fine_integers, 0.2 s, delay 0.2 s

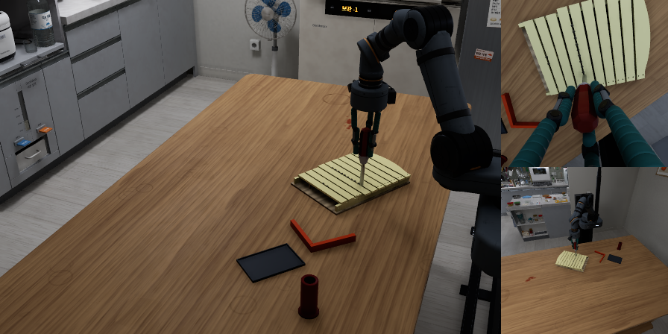R 481 -255 154, 1 -1 -100, -6 -100 1, 33. Base. Camera 192 1249 945, 34 -80 -49, -92 -39 -2
48100,-25493,15413,31306,-875,93,3262,0,0,0

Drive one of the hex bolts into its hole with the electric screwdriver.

48028,-25367,16149,31319,-893,42,1975,-1,18,0
